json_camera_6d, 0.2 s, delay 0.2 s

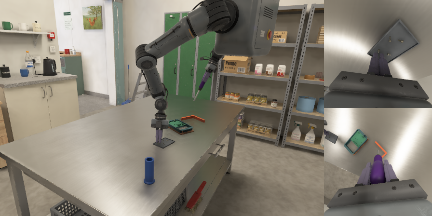R 316 -209 1557, -42 88 21, 1 -22 97, 34. L -19 187 1208, -8 100 2, 98 8 -18, 6. Base. Camera 561, 3 -96 -29
{"right": {"position": [0.316, -0.209, 1.557], "rotation": [-0.909, -0.409, -0.085, 0.009, -0.223, 0.975], "gripper": 0.034}, "left": {"position": [-0.019, 0.187, 1.208], "rotation": [0.178, -0.008, 0.984, 0.981, 0.082, -0.177], "gripper": 0.006}, "base": [0.000, 0.000, 0.000]}

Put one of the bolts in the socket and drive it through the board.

{"right": {"position": [0.316, -0.210, 1.557], "rotation": [-0.909, -0.409, -0.085, 0.010, -0.224, 0.975], "gripper": 0.024}, "left": {"position": [-0.020, 0.192, 1.209], "rotation": [0.178, -0.009, 0.984, 0.981, 0.083, -0.176], "gripper": 0.008}, "base": [0.000, 0.000, 0.000]}
